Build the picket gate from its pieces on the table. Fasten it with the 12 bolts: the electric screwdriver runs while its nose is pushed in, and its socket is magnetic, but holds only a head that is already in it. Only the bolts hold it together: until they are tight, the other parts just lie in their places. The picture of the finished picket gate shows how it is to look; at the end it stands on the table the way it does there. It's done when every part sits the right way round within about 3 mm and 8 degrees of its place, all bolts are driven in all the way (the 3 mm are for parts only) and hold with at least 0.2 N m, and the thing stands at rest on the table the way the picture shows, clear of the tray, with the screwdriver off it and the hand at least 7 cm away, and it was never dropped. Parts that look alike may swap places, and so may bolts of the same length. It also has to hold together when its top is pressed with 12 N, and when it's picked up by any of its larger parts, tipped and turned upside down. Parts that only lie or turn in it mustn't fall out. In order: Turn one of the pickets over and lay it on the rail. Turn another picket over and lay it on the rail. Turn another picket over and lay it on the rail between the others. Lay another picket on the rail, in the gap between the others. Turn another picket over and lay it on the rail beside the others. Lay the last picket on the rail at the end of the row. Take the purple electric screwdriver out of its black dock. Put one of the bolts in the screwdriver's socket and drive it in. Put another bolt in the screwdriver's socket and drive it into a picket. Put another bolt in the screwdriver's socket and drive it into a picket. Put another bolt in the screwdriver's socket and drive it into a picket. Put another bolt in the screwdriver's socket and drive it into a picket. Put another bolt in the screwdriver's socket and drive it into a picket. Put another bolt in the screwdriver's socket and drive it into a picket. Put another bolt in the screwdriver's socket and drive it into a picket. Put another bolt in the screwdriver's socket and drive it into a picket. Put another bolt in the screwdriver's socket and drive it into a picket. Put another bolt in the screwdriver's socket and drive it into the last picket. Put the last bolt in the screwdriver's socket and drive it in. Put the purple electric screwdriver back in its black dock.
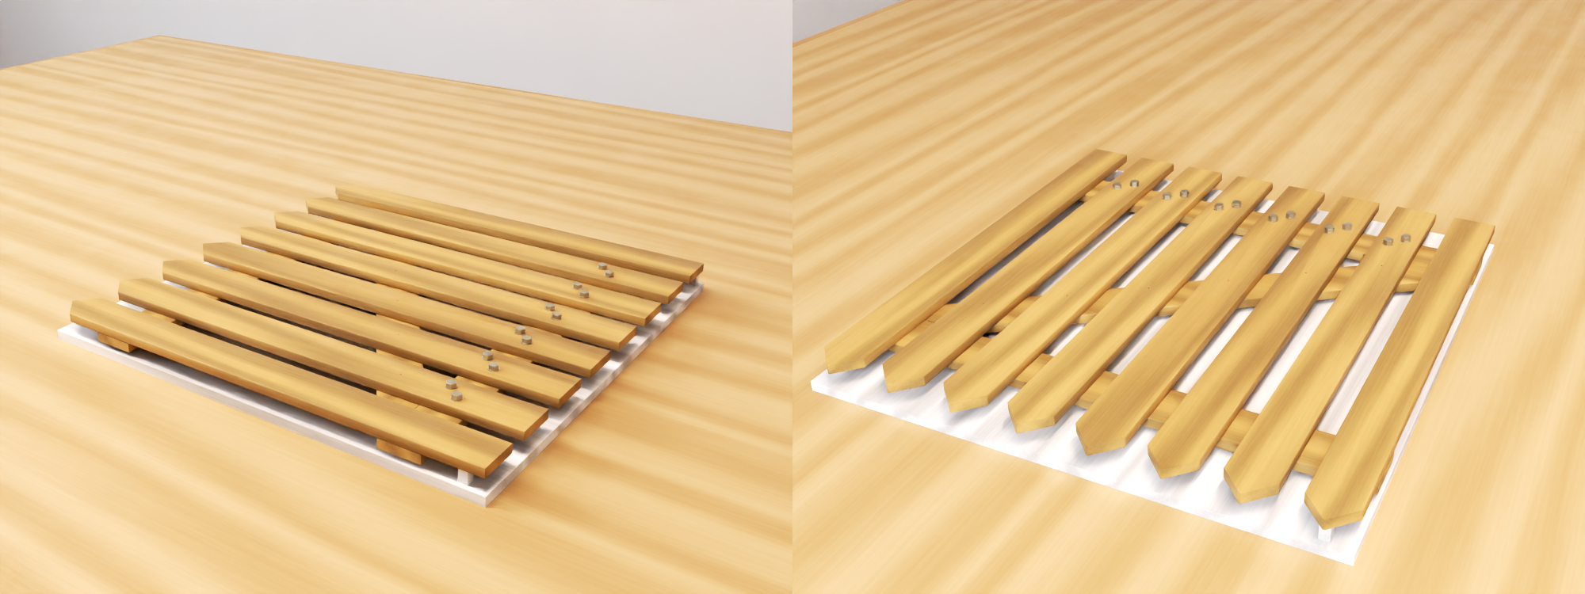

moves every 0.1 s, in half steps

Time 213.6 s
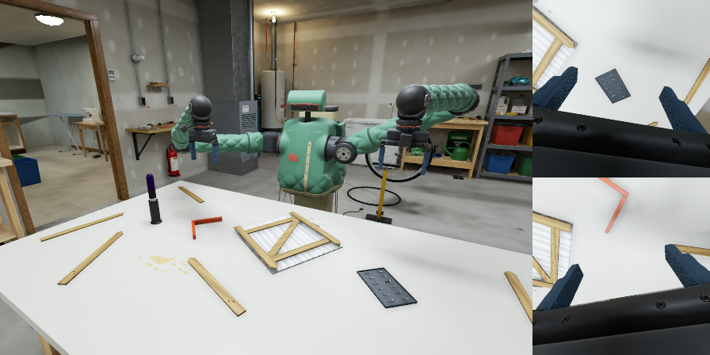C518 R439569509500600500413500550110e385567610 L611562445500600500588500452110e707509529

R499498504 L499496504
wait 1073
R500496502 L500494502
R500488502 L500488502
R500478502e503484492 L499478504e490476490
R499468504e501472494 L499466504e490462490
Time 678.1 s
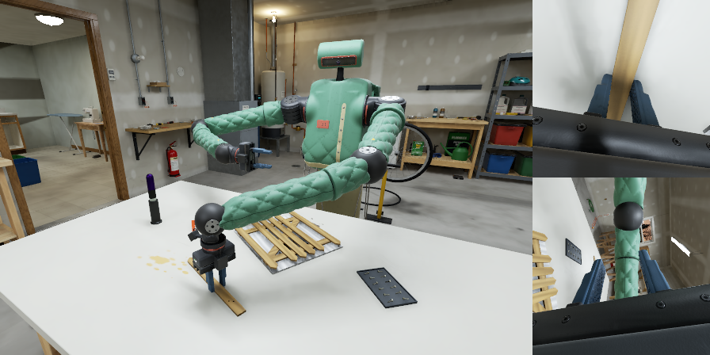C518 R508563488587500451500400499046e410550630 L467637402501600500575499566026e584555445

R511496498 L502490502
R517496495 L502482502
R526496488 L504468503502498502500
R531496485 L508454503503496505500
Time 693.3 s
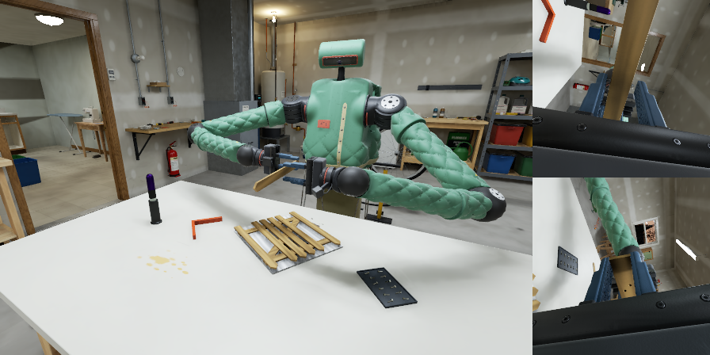C518 R532563475588503452502400498026e411553604 L518562449413500549499400499038e686590448

R500500502499500504500 L531498485
R495506505498500510500 L545498477
R482518509499498520500 L557500465503500496500
R467532513498496532500 L565500454506500489500
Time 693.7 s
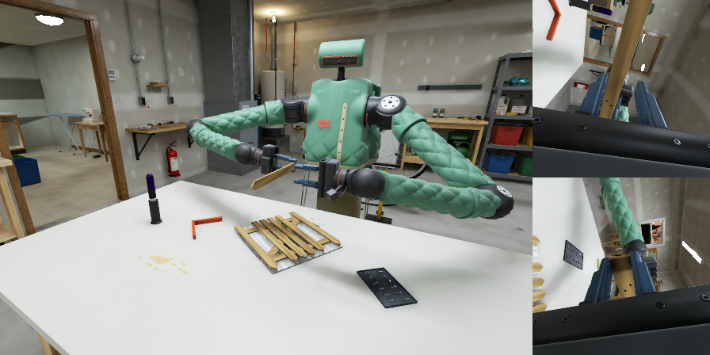C518 R529566476587511452512401499026e410548605 L528563442413501549497400497038e693589450

R454546516496494546500e486424508 L563504444510500479500
R443560523496492558500e490430510 L558510433516498468500
R437566524497488562500 L554516424522494457500
R435568523499486563500 L554518414525492450500
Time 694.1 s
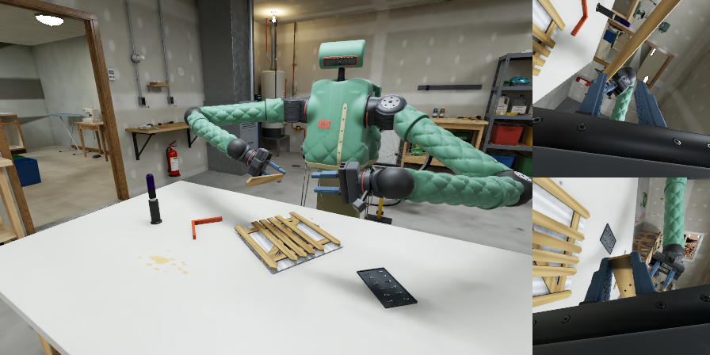C518 R517580480579544457550414505026e408532608 L540566427414517547472405484038e703576447

R435570525499482563500 L556522412527490448500
R435572525502480561500 L556526410528486446500
R437570525504478560500 L556530412526482446500
R439570524506476560500 L556532410524478445500
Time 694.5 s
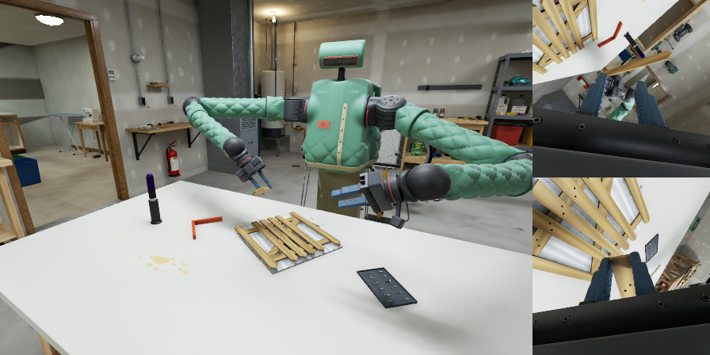C518 R503595485558575468581443514026e408519607 L552573408420541544442429461038e708560443

R441570524508472556500 L556534412523476447500
R441572524510470557500e508470441 L559536409523474447500
R441574526513468555500 L559540409521470447500
R443572525515466553500 L556540412518466446500
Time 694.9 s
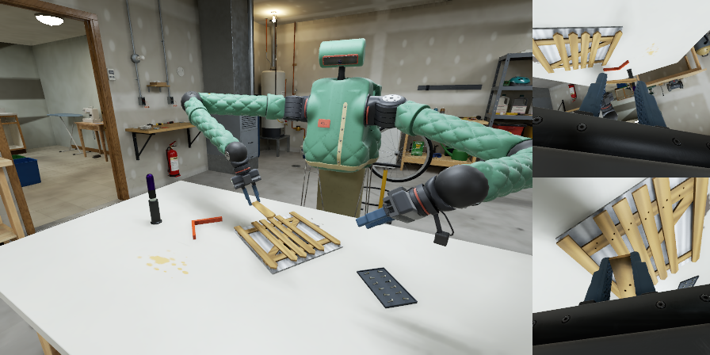C518 R489611489529595485592477531026e409512598 L564582388432563538431463438038e707549440

R447572525516466549500e516486422 L556544414517464448500
R454566520515470541500 L553544416515464452500
R464560518515478533500 L555548416512460453500
R477554514510484522500e511524449 L553550420510458453500
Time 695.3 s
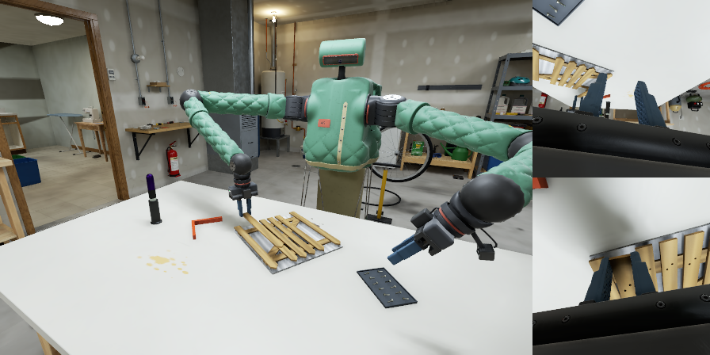C518 R480625493503600498588498547026e412510585 L577592369448580529444494417038e703542437

R488540508506490511500e505538470 L553550418508456455500
R495528505501496504500 L550550421504456456500
R499516504e502528490 L551556420501452458500
R502506502 L548552421499452459500
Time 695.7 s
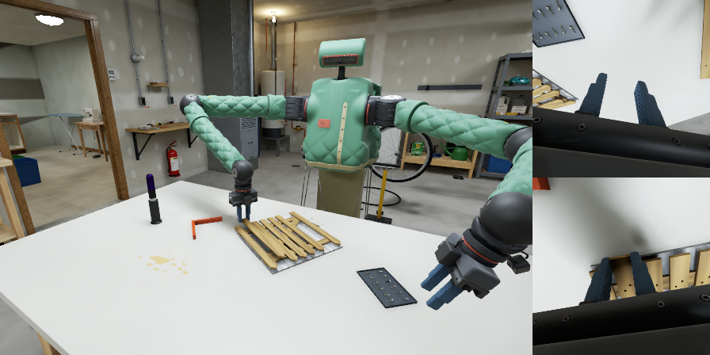C518 R479630493499600500587501549026e412515583 L588604352467593518476510403038e696538433

L553558420497450461500
L548556421494450462500
L550562423492450464500
L545560429489452468500
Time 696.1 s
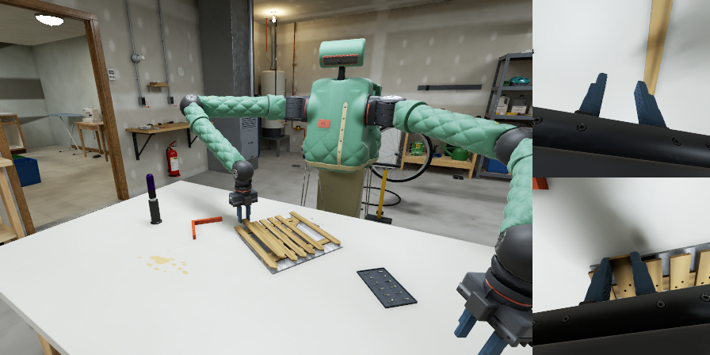C518 R479631493499600500587501549026e412516583 L598615336486599508511510401038e685538430

L537552441490460474500
L530544456491468480500
L516532476492482486500
L506518491495492493500
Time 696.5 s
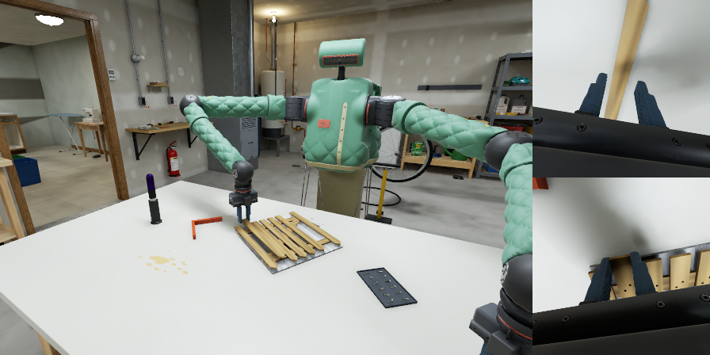C518 R479631493499600500587500549026e412516583 L605625326500600501535501406038e677540428

L502508498
hold
hold
L497496504
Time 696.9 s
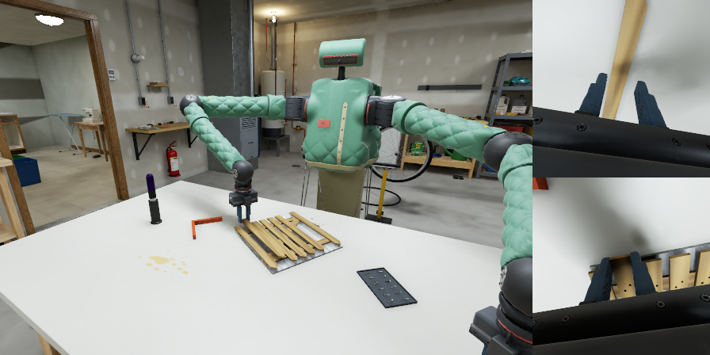C518 R479631493499600500587500549026e412516583 L606626326501600500536500407038e676541428

hold
hold
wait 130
R499500504
R499502504
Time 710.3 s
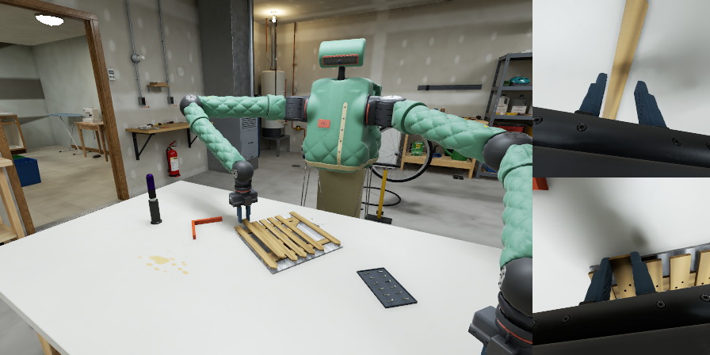C518 R479631493499600500587500549026e412516583 L605626326501600500536500407038e676541428

R499504504
R500506502
R500508502
R499506504
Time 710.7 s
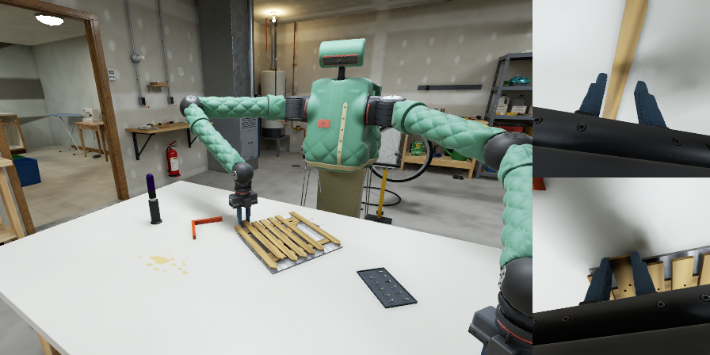C518 R479632493499600500587500549026e412517583 L605626326501600500536500407038e676541428

R499506504
R501504504
R502504502
R500502502
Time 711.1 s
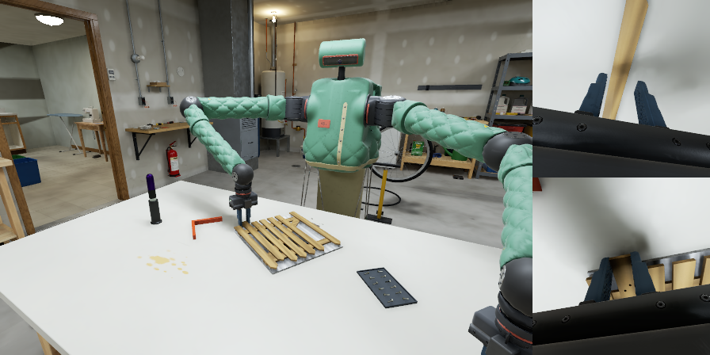C518 R479634494500600500587501549026e412518583 L605626326501600500536500407038e676541428

R500498502
L499496504
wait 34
R500498502500500500514
R500498502500502500512
hold
